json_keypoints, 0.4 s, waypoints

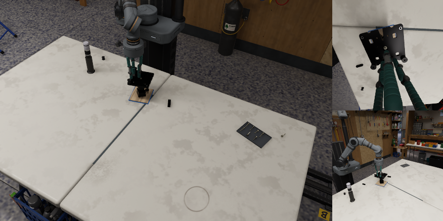R 513 189 141, 0 -1 -100, 72 69 -1, 32. Base. Camera 1535 865 1098, -64 -30 -71, -46 89 4
{"arm": {"points": [513.0, 190.2, 261.5, 493.8, 171.0, 141.7, 531.4, 207.3, 141.2]}, "base": [0.0, 0.0, 0.000]}

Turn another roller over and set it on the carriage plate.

{"arm": {"points": [512.1, 189.5, 260.3, 504.9, 182.4, 140.3, 519.4, 196.5, 140.3]}, "base": [0.0, 0.5, 0.000]}
